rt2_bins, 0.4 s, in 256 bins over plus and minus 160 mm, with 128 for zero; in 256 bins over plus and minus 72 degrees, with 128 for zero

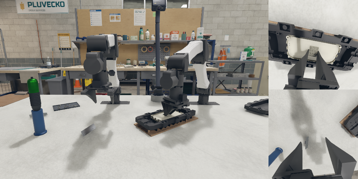R 400 -294 118, -4 -1 -100, 6 100 -1, 75. L 351 1 44, 0 0 -100, -57 82 0, 27. Camera 1019 -143 312, -97 -3 -22, -3 100 0

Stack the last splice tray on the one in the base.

0 128 128 128 128 128 128 0 127 130 129 129 129 128 114
